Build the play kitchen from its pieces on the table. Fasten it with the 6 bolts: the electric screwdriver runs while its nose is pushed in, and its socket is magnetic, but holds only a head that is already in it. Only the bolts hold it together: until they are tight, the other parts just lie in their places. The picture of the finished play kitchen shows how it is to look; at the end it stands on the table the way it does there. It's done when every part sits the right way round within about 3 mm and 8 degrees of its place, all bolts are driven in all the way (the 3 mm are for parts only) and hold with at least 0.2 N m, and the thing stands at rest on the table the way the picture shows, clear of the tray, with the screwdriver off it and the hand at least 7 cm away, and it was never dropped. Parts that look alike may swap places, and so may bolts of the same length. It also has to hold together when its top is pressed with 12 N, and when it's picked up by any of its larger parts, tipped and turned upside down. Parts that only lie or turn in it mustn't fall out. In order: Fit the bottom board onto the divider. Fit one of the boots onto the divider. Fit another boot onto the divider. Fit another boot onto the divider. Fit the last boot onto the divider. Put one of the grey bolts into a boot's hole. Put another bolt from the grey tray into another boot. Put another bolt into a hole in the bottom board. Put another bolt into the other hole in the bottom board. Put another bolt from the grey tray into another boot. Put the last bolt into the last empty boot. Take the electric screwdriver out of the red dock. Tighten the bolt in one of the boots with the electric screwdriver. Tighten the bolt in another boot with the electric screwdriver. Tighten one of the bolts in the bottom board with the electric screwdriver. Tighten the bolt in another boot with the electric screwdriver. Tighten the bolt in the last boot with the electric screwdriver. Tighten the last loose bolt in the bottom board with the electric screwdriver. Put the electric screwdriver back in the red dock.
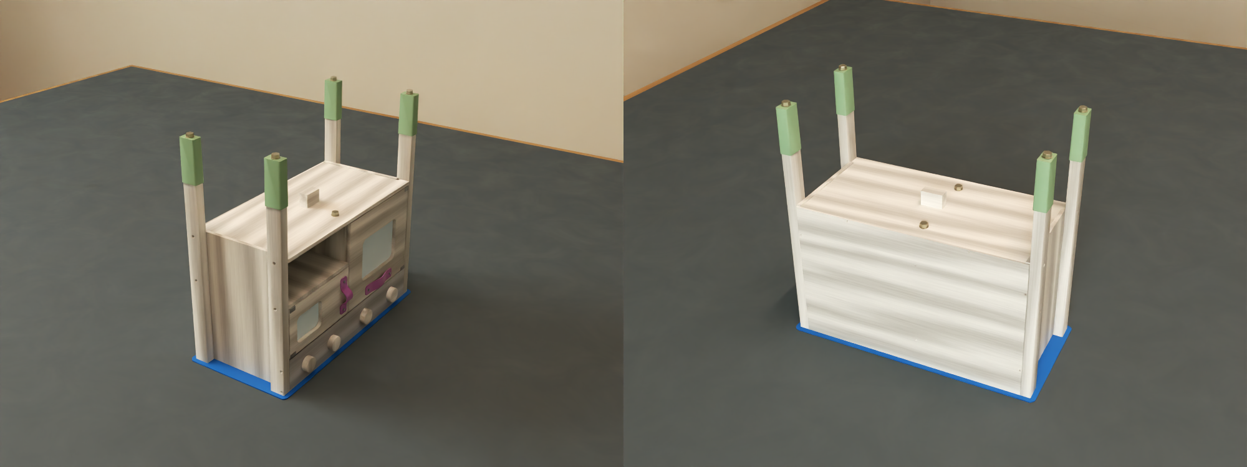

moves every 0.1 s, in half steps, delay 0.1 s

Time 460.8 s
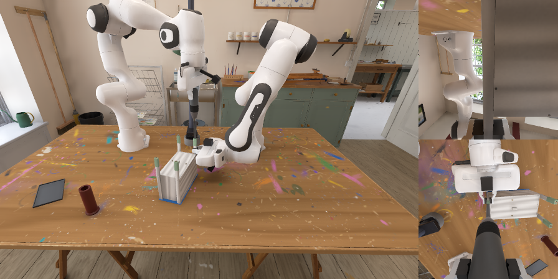C527 R486557447500600500465500406035e390488518 L484618447405509530470500405008e576505463

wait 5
L500504500
hold
hold
L500502500
hold
R500496500
R498486500
R494470501
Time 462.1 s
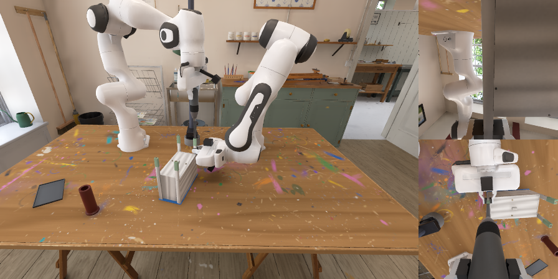C527 R486556447500600500465500406035e390488518 L484618447405509530470500405008e576505463

R489452504
R467454510
R442464518
R432476518 L500504500
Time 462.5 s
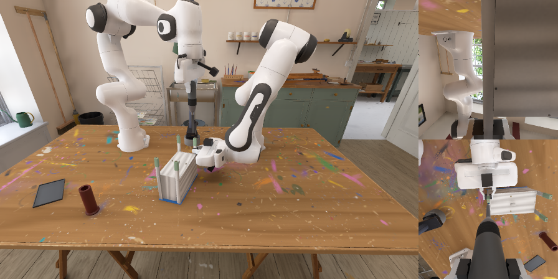C527 R483549448500600500465500406035e387488521 L484618447405509530470500405008e575505463

R438488517
R449504513
R463514510500500502500 L500502500
R479518506
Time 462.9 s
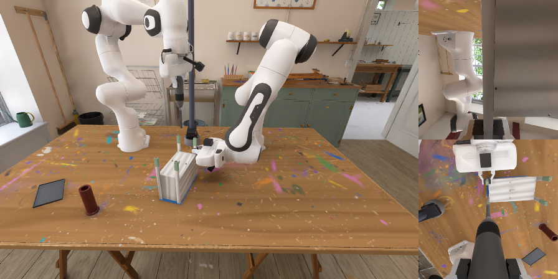C527 R470547452501600500465500406035e377489530 L484618447405509530470500405008e576505463

R494514503
hold
hold
R500498500
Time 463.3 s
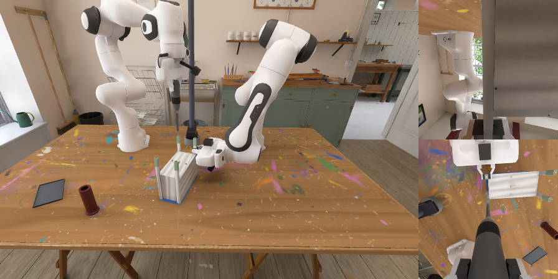C527 R467550452500600500465500406035e376490531 L484618447405509530470500405008e576505463

hold
L500504500
hold
hold
L500502500
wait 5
L500504500
hold
L500502500
hold
hold
hold
hold
R500500500 L500504500
R498510500
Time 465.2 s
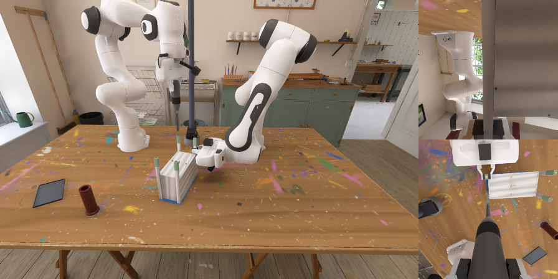C527 R467550452500600500465500406035e376490531 L484618447405509530470500405008e576505463

R498518502 L500502500
R498522502
R500520500
R500516500
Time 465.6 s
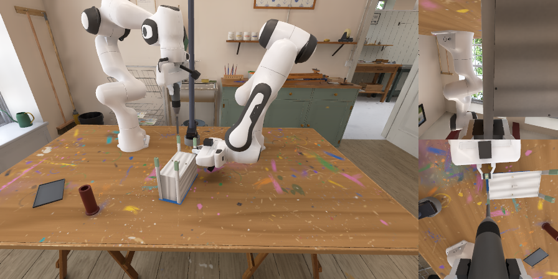C527 R467554453500600500465500406035e376490531 L484618447405509530470500405008e575505463

R498512500
R498512500500502500500 L500504500
hold
R498508502
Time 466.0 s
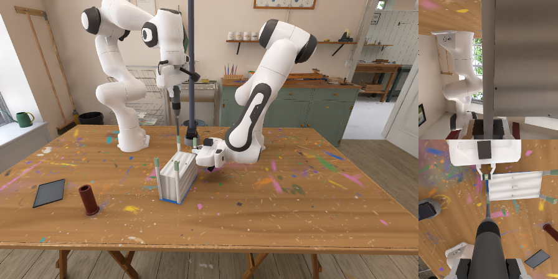C527 R467556453500600500465500406035e376490532 L484618447405509530470500405008e575505463

L500502500
R498510500
R498510500
hold
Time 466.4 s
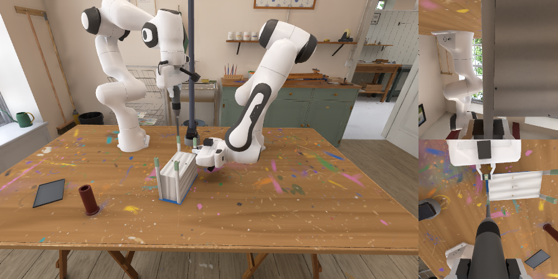C527 R467556453501600500465500406035e376490532 L484618447405509530470500405008e575505463

R498510500
hold
R498510500
L500504500
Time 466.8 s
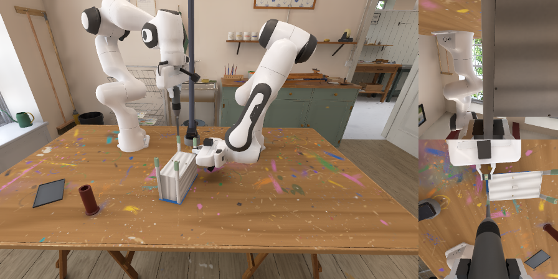C527 R467557453501600500465500406035e376490532 L484618447405509530470500405008e575505463

R498510502
hold
R498510500 L500502500
R498512500
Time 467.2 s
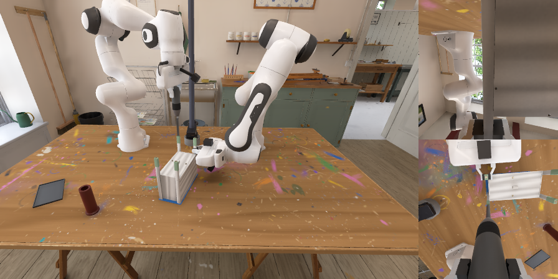C527 R467557453501600499465500406035e376490532 L484618447405509530470500405008e575505463

hold
hold
R498510500
hold
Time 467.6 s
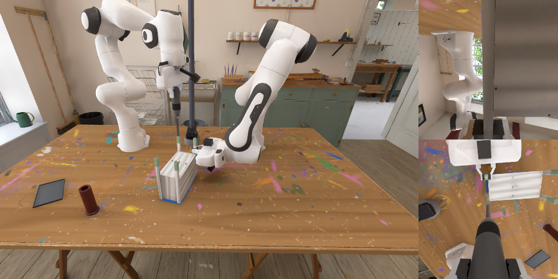C527 R467557453501600500465500406035e376490532 L484618447405509530470500405008e575505463

R498510500502502502500 L500504500
hold
R498512502
L500502500
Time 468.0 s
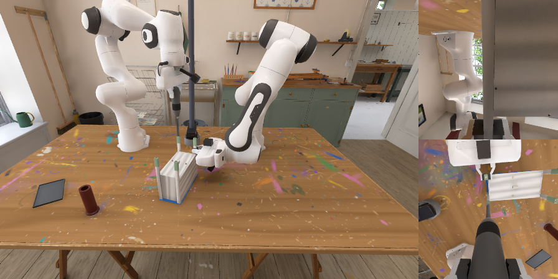C527 R467557453501600500464500407035e376490532 L484618447405509530470500405008e575505463

hold
hold
hold
hold
